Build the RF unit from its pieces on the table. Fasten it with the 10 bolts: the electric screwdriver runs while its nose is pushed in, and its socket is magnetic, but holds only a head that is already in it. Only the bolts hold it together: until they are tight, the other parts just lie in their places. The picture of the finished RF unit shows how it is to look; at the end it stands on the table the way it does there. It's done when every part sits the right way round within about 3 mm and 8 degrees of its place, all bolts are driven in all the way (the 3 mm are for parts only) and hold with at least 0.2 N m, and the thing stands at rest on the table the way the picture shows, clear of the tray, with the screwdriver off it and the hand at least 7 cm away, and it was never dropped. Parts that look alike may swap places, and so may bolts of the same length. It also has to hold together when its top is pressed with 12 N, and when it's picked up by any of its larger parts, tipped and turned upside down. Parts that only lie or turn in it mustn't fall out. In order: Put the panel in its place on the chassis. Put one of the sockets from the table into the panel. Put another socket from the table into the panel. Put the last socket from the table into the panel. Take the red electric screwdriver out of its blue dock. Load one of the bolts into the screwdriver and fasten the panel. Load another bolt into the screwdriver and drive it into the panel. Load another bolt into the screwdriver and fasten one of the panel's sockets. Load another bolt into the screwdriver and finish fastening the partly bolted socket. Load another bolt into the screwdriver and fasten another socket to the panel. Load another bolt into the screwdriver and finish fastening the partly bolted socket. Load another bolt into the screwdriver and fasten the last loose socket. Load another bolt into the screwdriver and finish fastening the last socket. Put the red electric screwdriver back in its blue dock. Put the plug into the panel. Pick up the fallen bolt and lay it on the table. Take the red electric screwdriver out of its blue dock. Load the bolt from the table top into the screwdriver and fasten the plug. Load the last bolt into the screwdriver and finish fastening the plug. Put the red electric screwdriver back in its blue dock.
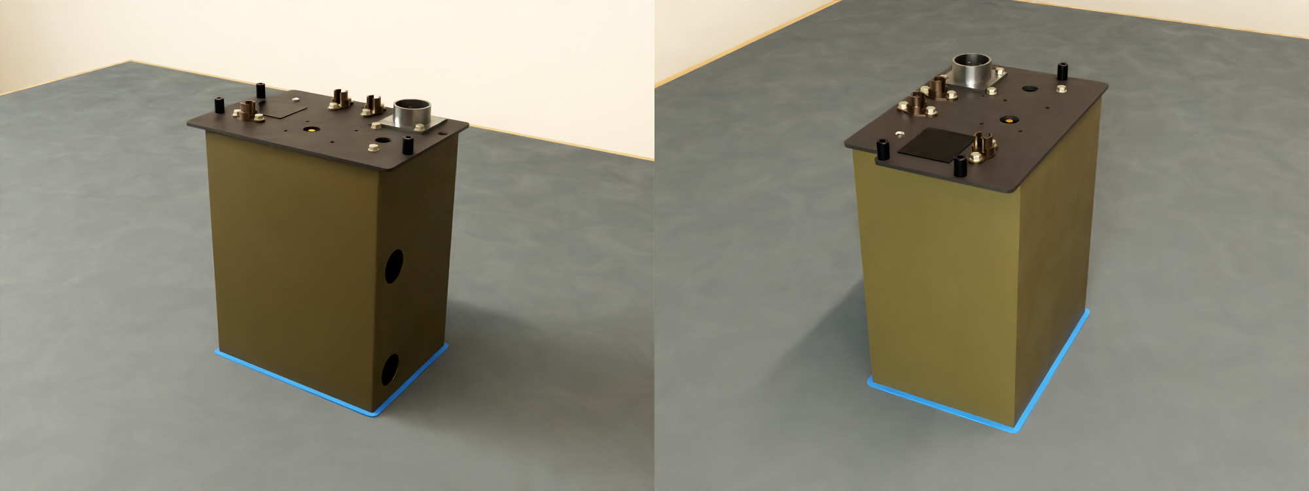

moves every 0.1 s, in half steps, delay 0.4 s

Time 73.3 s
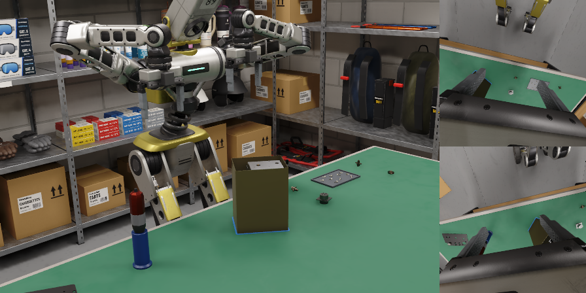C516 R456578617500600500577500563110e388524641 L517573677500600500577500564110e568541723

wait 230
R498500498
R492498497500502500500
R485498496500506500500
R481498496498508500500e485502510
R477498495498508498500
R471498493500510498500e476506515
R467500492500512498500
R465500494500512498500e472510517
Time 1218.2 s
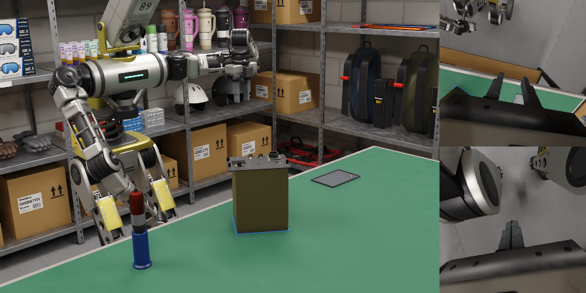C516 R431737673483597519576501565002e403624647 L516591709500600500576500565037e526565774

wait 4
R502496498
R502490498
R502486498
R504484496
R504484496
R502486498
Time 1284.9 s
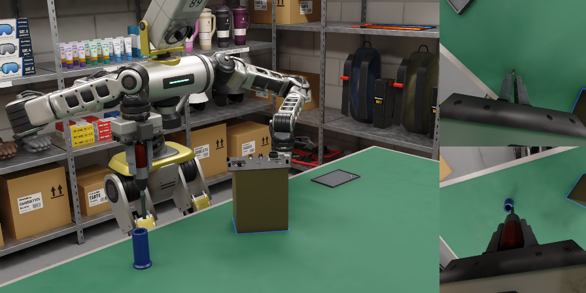C516 R448595548500600500578500563033e381561562 L545652654500600500481500402008e565585722

R568454563e560426499
R564464565500502500500e563438503
R558470570
R561476572
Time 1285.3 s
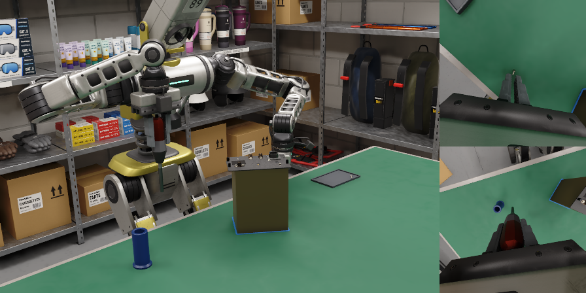C516 R458582559499600499578501562033e393552558 L545653654500600500481500402008e565585722

R567478573502502500500e578466511
R571478572
R568480571
R570484570
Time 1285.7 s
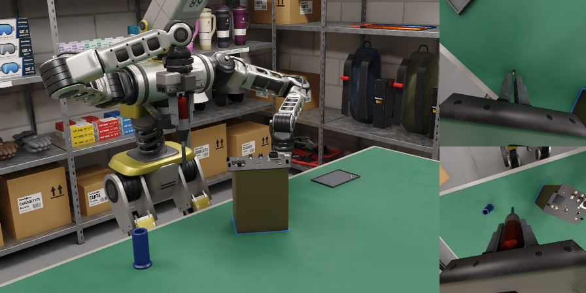C516 R474573575499600499579501561033e407539558 L545652654500600500481500402008e565585722

R574488570500502498500e584472535
R574494570
R570502570
R568510571
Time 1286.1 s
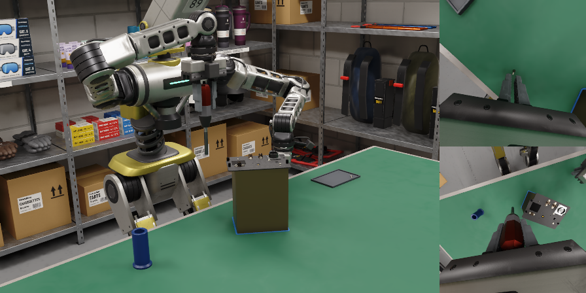C516 R488568590499600500580501561033e425532561 L545652654500600500481500402008e565585722

R568516571500502500500e574494548
R566522567
R563524561500502498500
R556526552
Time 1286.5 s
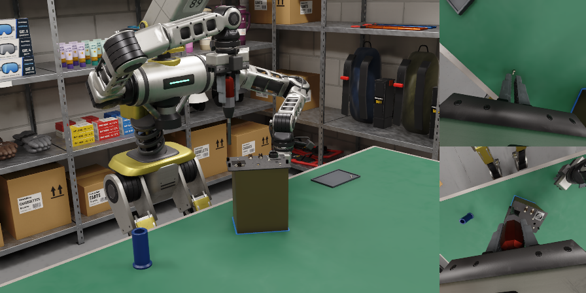C516 R504568605499600499580501560033e443527570 L545652654500600500481500402008e565585722

R545524543
R532520533
R521512522
R509504511
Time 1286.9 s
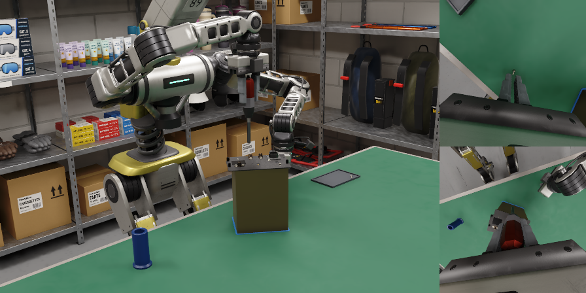C516 R518572620499600499581501559033e459527581 L545652654500600500481500402008e565585722

R502500504
hold
hold
R500498500
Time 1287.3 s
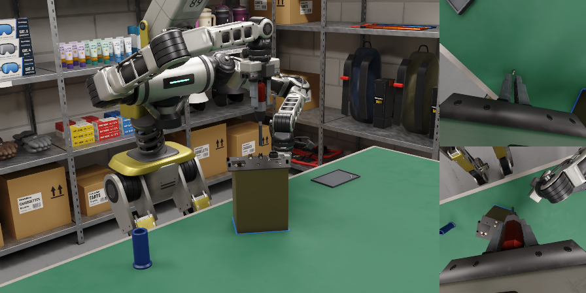C516 R526576627500600499581501559033e467529587 L545652654500600500481500402008e565585722

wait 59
L500502500
L500506500500502500500
L500512500
L500516500500502500500
L498514500
L498508500
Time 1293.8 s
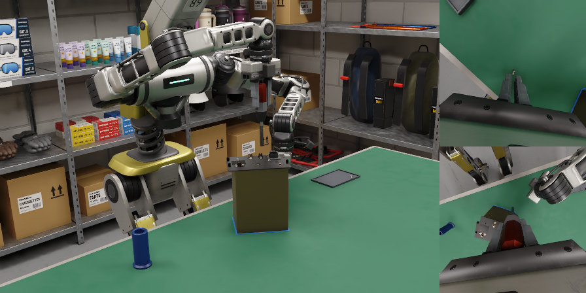C516 R526577628500600499581500559033e467530588 L545652654500600500481500402008e565585722

L500504500
hold
hold
hold
